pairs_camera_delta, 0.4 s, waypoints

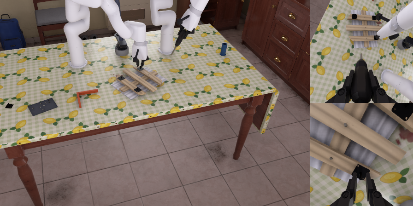R -99 -268 2037, -3 76 65, -96 -21 20, 20. L 172 -425 1858, -41 72 56, -60 -68 43, 31. Camera 1961, 3 -76 -65

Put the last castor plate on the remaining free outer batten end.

R: position x=-50 y=-1 z=-60 rotation rx=+0.1 ry=-6.1 rz=-5.0 grip=+5 | L: position x=+0 y=-1 z=-1 rotation rx=-0.1 ry=+0.1 rz=+0.0 grip=-31
